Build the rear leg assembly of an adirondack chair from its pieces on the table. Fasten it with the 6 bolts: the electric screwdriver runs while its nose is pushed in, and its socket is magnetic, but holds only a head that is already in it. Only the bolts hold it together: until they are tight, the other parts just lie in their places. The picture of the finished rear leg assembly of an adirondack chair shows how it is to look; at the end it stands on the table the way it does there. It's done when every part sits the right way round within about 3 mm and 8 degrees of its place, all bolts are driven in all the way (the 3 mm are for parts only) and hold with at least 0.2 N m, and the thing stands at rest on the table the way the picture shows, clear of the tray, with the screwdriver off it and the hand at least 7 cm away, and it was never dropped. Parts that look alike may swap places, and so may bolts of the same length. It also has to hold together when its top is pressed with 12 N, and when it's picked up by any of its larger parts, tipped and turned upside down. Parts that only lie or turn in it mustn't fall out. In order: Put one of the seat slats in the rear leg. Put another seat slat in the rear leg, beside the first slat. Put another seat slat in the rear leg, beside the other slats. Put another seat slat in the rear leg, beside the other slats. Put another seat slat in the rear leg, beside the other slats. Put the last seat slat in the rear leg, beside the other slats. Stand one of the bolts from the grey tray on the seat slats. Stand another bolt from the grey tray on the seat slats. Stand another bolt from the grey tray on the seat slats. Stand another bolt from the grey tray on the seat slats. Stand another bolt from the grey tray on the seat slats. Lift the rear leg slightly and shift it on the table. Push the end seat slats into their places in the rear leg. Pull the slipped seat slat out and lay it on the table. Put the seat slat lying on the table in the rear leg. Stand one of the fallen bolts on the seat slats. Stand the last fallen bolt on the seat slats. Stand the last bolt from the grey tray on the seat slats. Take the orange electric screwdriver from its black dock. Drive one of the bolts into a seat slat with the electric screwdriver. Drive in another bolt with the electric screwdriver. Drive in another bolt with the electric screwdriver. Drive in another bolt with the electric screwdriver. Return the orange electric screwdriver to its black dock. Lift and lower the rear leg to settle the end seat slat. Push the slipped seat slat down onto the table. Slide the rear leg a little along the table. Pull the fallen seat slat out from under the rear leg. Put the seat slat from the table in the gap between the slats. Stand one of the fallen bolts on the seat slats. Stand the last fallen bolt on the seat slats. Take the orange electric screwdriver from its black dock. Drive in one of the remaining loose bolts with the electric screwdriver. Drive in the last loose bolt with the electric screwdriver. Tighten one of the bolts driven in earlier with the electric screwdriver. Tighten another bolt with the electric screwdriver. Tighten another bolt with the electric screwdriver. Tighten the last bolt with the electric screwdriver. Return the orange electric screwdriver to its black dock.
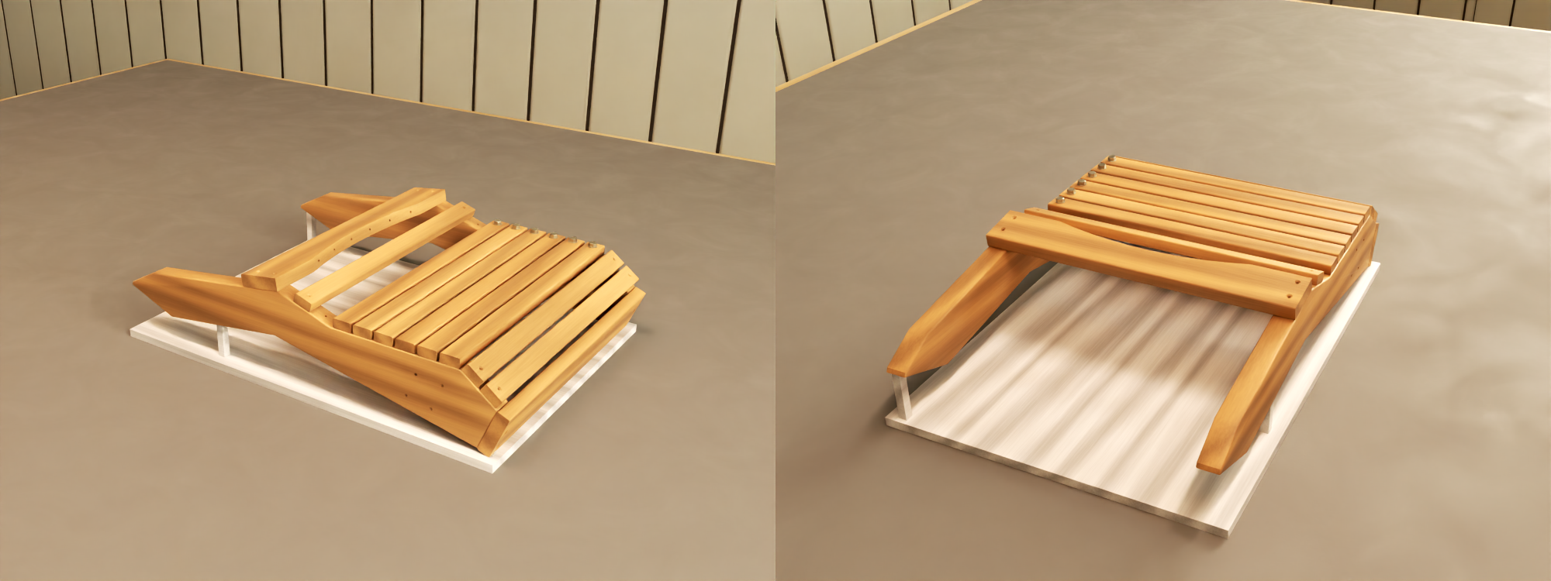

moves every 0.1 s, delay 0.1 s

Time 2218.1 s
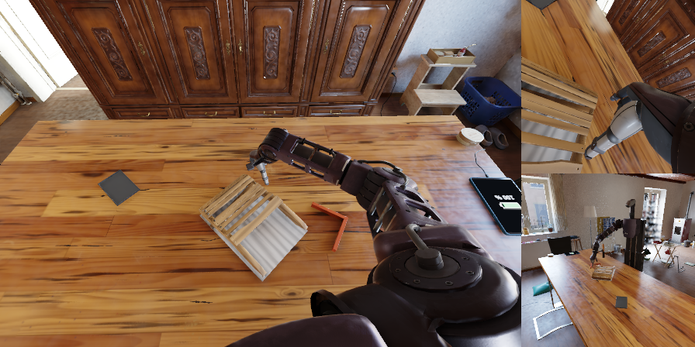C554 R502649362503599484455515588061t513489603i513589604m505536562r492534556l482532550e563595309 E476553

R510492510496517505500
R507494507497511504500e504491503
R503497503498506502500
R501498501
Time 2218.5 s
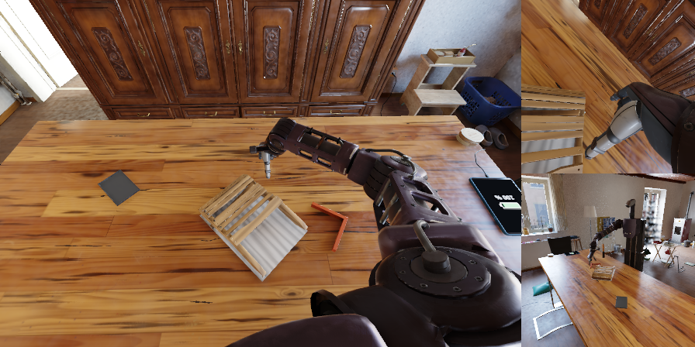C554 R505646366491597478476519595061t513489603i513589604m505536562r492534556l482532550e566590311 E476553

hold
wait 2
Rt500501500i500499500
R500500499t500505501i500495501
R500501500
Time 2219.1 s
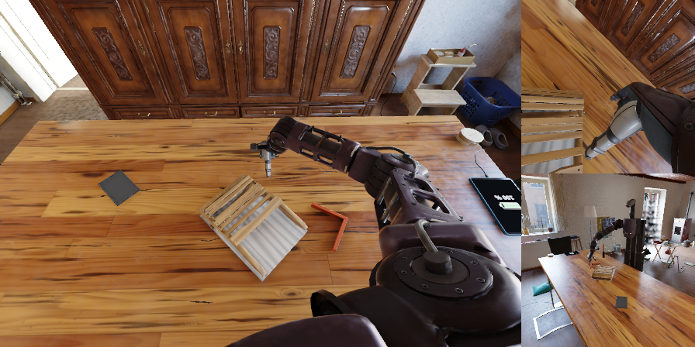C554 R506646367490597478478520596061t513489603i513589604m505536562r492534556l482532550e566590312 E476553

R502503502t500504501i500496501
R505506505
R508510508
R510514510
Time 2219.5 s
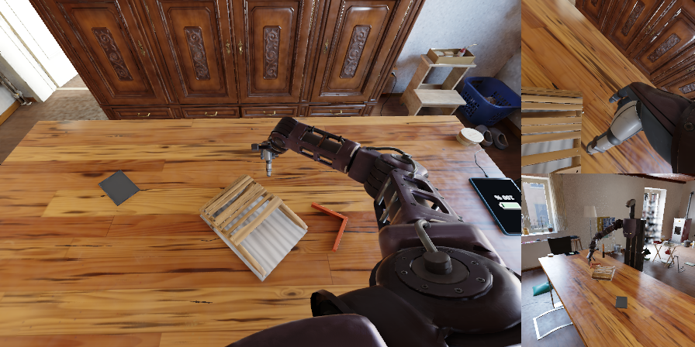C554 R507647368490597478478520595053t513495604i513584605m505536562r492534556l482532550e565590312 E476553

R510516512
R510516513501500500500
R511516513
R512515513
